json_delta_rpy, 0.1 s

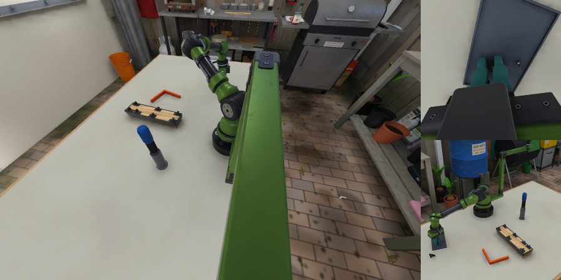R 117 -487 16, -11 -1 -99, -10 99 0, 13. Camera -3 427 540, 14 -60 -78, -97 -23 0

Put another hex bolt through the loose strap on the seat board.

{"arm": {"grip": 0.09}}
